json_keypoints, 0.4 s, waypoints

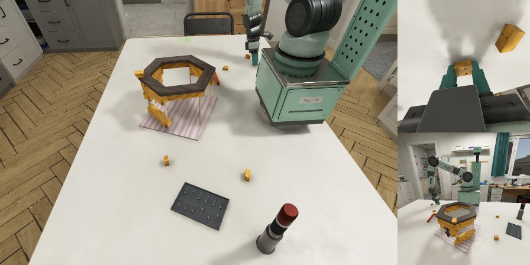R -1 -440 21, -24 8 -97, -33 -94 1, 31. Camera 395 648 584, -4 -70 -72, -100 7 -1
{"arm": {"points": [28.5, -449.5, 136.7, 7.6, -415.9, 20.5, -9.2, -464.2, 20.8]}}

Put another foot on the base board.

{"arm": {"points": [40.8, -448.0, 176.3, 23.1, -418.2, 59.5, 5.3, -455.8, 60.0]}}
